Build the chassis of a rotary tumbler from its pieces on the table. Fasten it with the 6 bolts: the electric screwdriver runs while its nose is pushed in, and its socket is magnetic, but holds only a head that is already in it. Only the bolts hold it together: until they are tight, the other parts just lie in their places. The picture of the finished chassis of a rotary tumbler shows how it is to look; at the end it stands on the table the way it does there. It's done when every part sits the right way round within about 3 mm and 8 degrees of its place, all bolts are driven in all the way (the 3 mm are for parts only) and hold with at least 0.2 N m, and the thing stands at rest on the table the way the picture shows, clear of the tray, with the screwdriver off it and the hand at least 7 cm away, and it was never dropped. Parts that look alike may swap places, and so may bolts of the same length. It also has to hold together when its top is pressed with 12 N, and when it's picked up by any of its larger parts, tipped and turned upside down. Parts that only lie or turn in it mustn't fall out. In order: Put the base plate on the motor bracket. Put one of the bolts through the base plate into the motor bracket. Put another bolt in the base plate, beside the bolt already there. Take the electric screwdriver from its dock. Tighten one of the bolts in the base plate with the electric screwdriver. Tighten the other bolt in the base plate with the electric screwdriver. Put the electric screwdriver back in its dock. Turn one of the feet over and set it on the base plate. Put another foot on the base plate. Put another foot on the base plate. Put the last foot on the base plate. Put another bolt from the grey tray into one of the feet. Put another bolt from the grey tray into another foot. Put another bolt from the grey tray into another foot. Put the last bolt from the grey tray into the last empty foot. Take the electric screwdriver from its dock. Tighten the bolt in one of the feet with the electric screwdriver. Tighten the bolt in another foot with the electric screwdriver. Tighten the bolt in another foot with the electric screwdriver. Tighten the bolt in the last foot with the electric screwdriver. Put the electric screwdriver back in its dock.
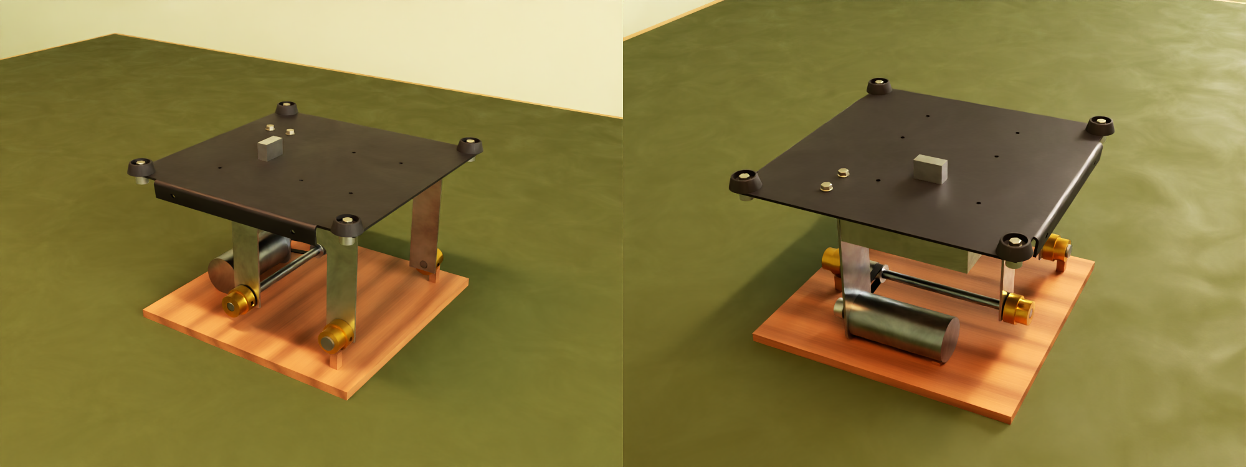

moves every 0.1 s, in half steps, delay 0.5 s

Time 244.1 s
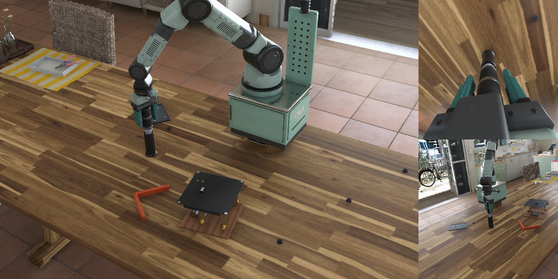C536 R429781669499600500575501566060e482661662

R500446500
R500460500500500500505
R502472501
R500484500
R500496500
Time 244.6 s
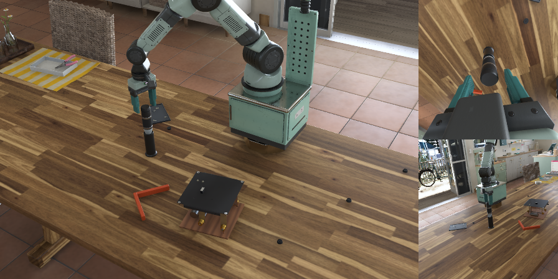C536 R429764669499600500575501566064e490654664

R500500500500500500497
hold
hold
hold
hold
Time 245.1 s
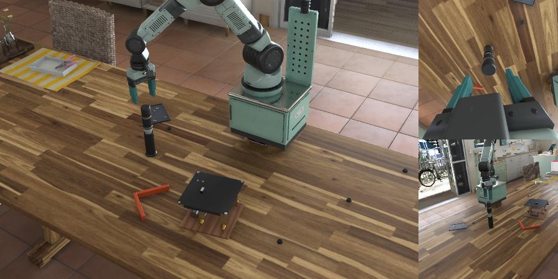C536 R429756669499600500575501566069e495650665

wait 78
R501498504500502500503
R501488511500510500500
R502482521500520500493
R505488533502530501500
R507498544502540501487
R509502553502548501500
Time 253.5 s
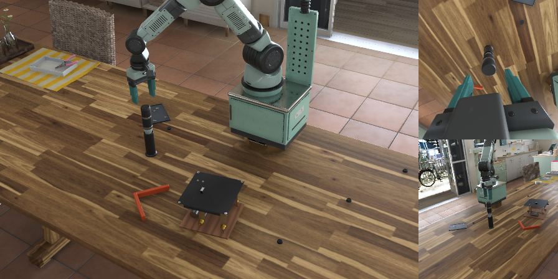C536 R429756669499600500576501566066e495650665

R512502558504552501495
R514502557504554501500
R515502555504554501495
R515504553504554499500
R516518551502554499495
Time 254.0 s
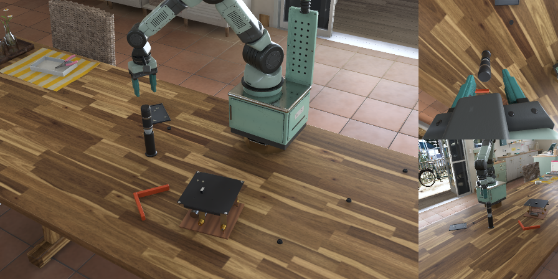C536 R430754677499600501590501543056e497649667

R518544551502554499500
R519570548504550499497
R517588539504542499500
R515598532502534499500
R515600527502528501500
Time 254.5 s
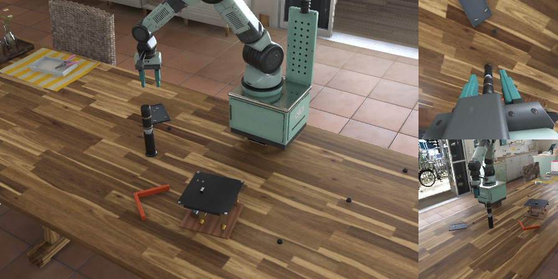C536 R434755692500600505600500494042e497648667

R513600525502526501496
R510602522500524500500
R511600518500522500500
R510592514502520501500
R509580511502518501500
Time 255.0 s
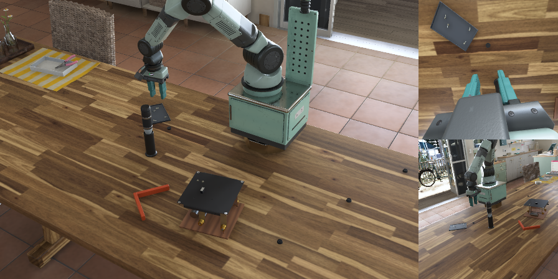C536 R438776703503600506589500455038e484658666

R507566511500514500500
R503552509500508500503
R503538505500504500500
R502524501
R500512500500500500495
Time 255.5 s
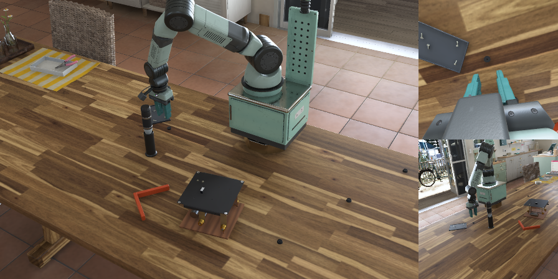C536 R442803708505600507578500437034e468674671

hold
hold
hold
hold
hold
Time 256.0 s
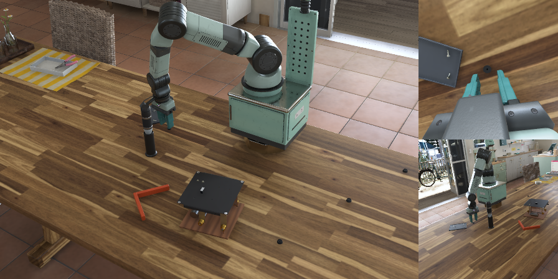C536 R443814710506600507574500432037e461683676

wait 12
R500508500500500500495
R502520499
R502524499500500500494
R502522501
R499516502
R499512502
hold
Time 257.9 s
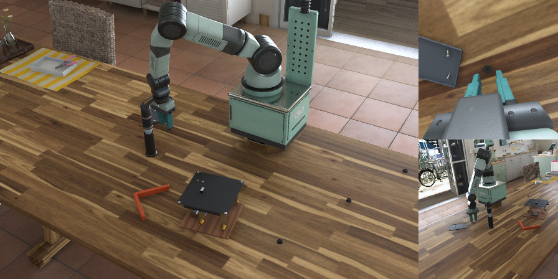C536 R442815710506600507574500432032e461683676

R500502500
hold
R500500500500500500493
hold
hold
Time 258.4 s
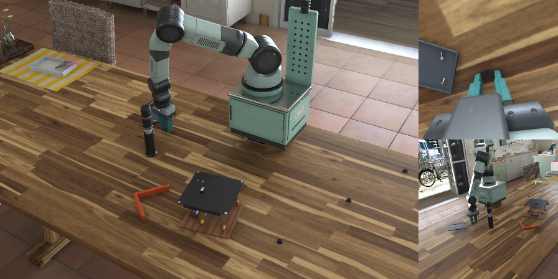C536 R443820710506600507574500432026e459687678

R500500500500500500493
R500500500500500500493
hold
hold
R500500500500500500493
R500500500500500500504
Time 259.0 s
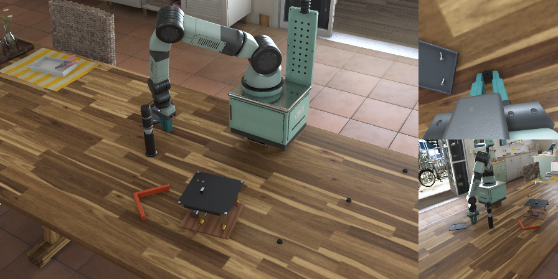C536 R443820710506600507574500432018e458687678

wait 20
R500496500
R498480506497502503500
R496464513491504508500
R494460532483508516500
R492466546474512523500
R492472552470514529500e550460687
R493474558472514531500e560476673
R493480563471514533500e563496655
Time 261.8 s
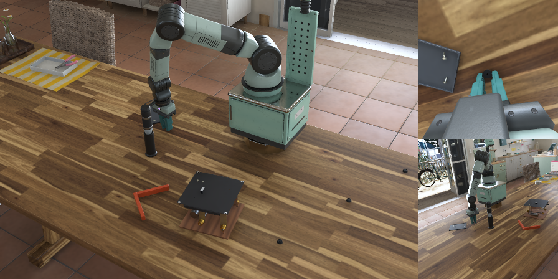C536 R442817711504600505573501432018e459686679

R491484570467516538500
R494490575466518542500
R499494579468520544500
R504500576471518546500
R507510580471518548500
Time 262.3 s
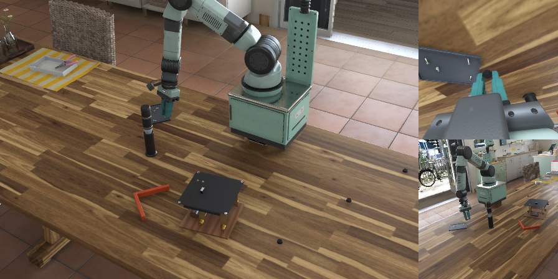C536 R441809724480597483565500424018e470674717

R508516578473518546500
R511520572477516541500
R512520562483514537500
R514520550487512529500
R512520537489508522500
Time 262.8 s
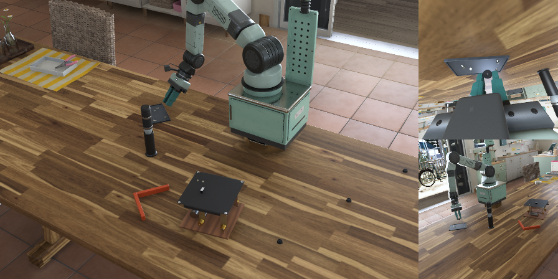C536 R441807744441573465551500414018e487683751

R508522523494506513500
R503516511498504508500
hold
R500502500
hold
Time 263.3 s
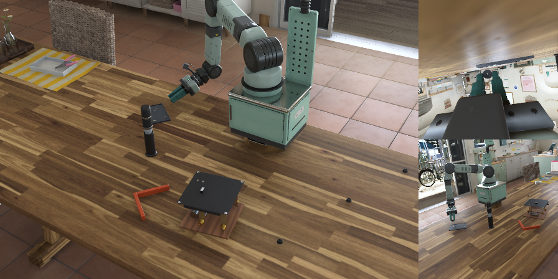C536 R444813761417542464540500408018e502706772

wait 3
R500502500
R502504501
R502504501
R502504501
R500504500
R500500500
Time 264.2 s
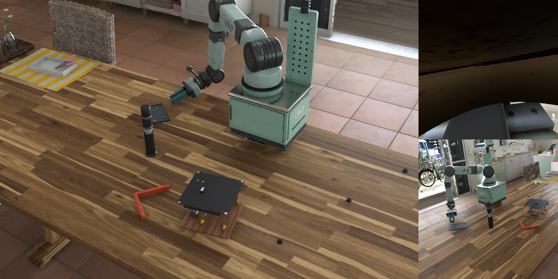C536 R444815763414537465538500407018e505713774

hold
hold
hold
hold
hold
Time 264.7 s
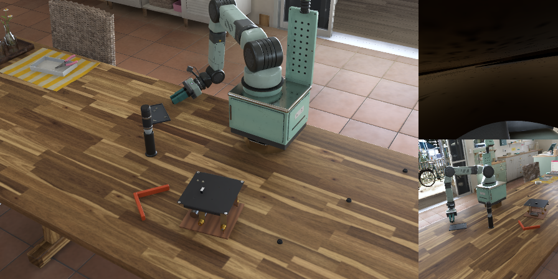C536 R445816763414537465538500407018e506714775

hold
R500500500500498500515
R500500500501498498512
hold
hold
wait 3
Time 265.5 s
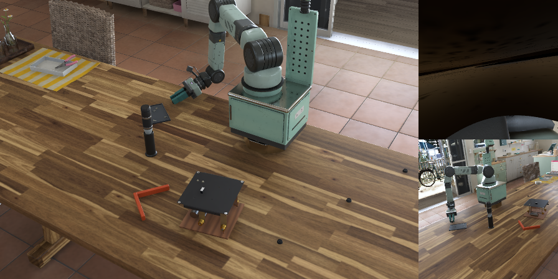C536 R445816763414538464539500408020e505714774

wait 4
R500496500501500498500
R500486500503500490500
R500480500508500480500
R500486500514500469500
R498496499516500461504
R496498499518500453500
R499500498522500448500
R499502498522498448497
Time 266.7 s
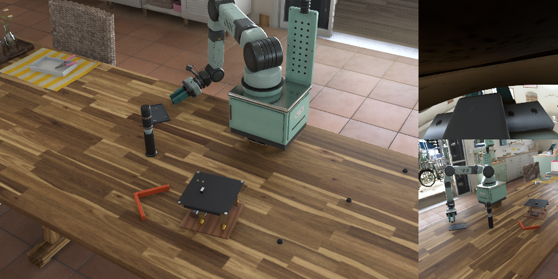C536 R445815763416541465539500408030e504710773

R499502498522498448500
R498502499522500448500
R496502499522500448500
R496502499524500449500
R498502499524498449500
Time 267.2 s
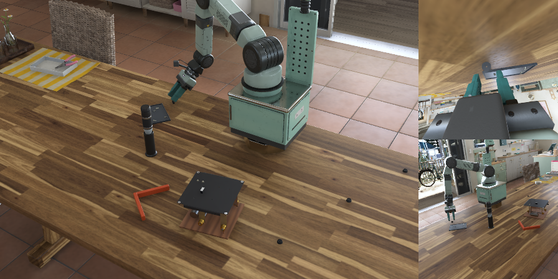C536 R444813763438574474538499408034e491691760

R498502499521498452500
R499502502519500458504
R501502502515500465500
R501502498513500472500
R501500498508500481497
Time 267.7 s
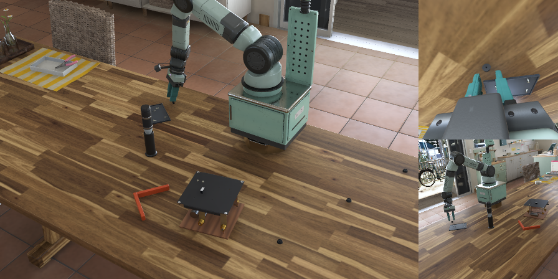C536 R444813763480598491539500408031e471684732

R500500500505500489500
R499500502504500495500
hold
hold
hold
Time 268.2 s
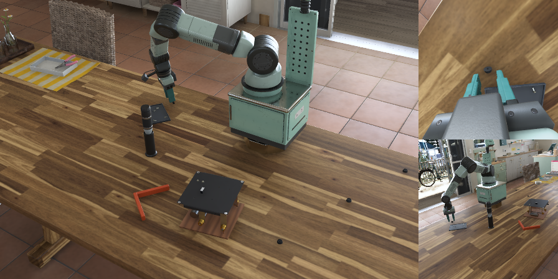C536 R443814763515599507539500408035e455697705

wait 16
R500504500500500500495
R502516499
R504526499
R502524501498498499500
R500518500
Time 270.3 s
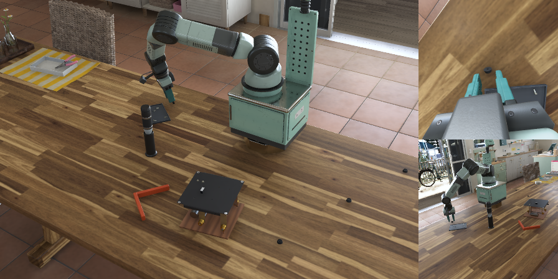C536 R443814763520598509539501408032e454700702

R500512500
R500508500
hold
hold
R500502500500500500493
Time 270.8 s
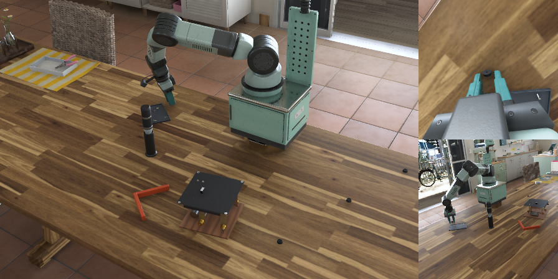C536 R444818763520598508540500408027e453703704

hold
hold
R501502498500500500493
hold
hold
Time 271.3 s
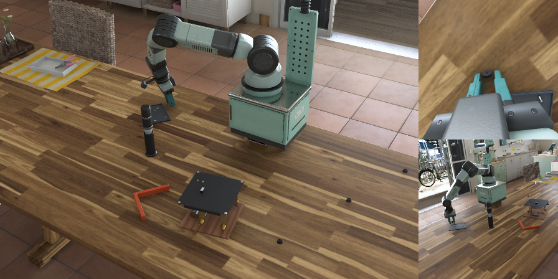C536 R444820763520598508540500408027e453704704

hold
R501502498501500498493
R501502498501500498504
hold
hold
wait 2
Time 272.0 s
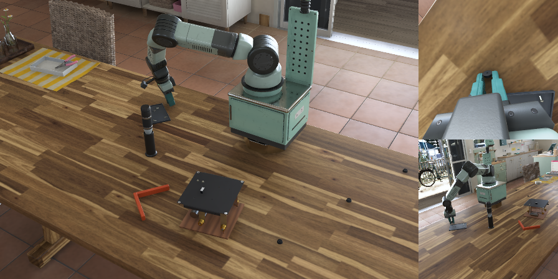C536 R444820763520598509540500408018e453704704

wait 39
R499490498498500501500
R495470494498498501500
R483452488498492506500
R463448476495484509500
R443446462491478514500
R430448447488472517500
R425450437487468521500
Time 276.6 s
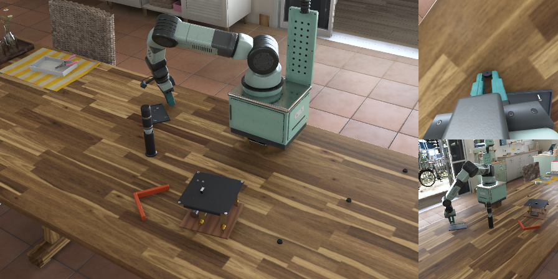C536 R444818762520598508540500408018e453704704

R424452433485468521500
R427454432484468518500
R430452428483468516500
R435454426483470516500
R437456418481470515500
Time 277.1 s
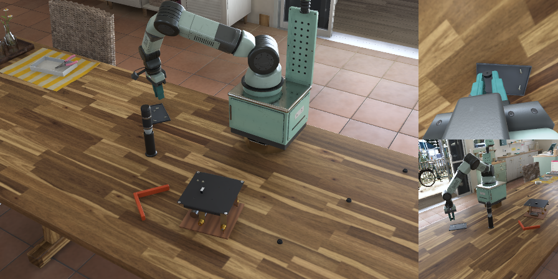C536 R430804753507600504557500418018e456691700

R445462414481470513500
R449466407479468513500
R456470403478468512500
R464476399478466510500
R475482396476466509500
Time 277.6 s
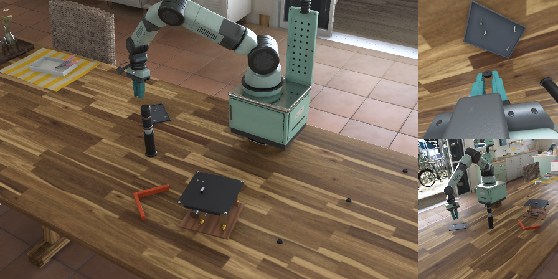C536 R411791733492599490579500438018e462680699

R487488393475468507500
R497492394475468507500
R504496392475466505500
R509498390474466503500
R516498388475466501500
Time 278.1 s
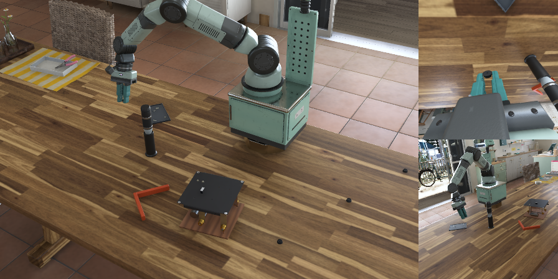C536 R399783707488594468594500465018e463677698

R522496387473464500500
R524496394473466498500
R528498394474466496500
R533502393475466494500
R538504395475464492500
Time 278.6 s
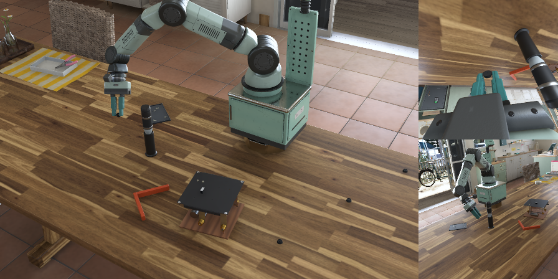C536 R399781678498583444600500496018e462680696

R546504399475466492500
R556502406476466490500
R565500411476466489500
R573500418477466487500
R576500429479466485500
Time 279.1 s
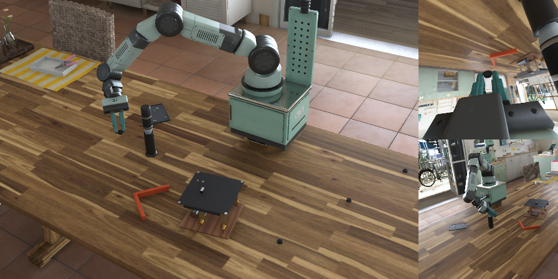C536 R407781648521567429596500529018e457688691

R585500434482466484500
R594502439482466482500
R595500450482466482500
R599498457483464480500
R603496463484464478500
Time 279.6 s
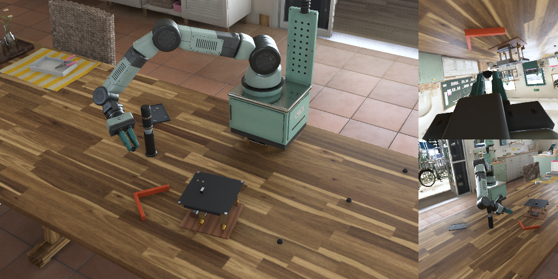C536 R423782624550548428582501557018e454699683

R604498467486464479500
R600500474488466478500
R595500477490468478500
R580502485491472481500
R563504492495476484500
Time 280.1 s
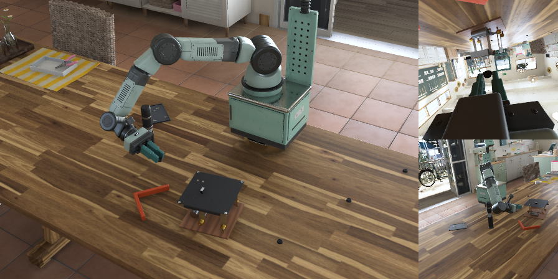C536 R449781609578526443559500581018e453707672

R545510497497484489500
R525518499497492495500
R511518499499496498500
hold
hold
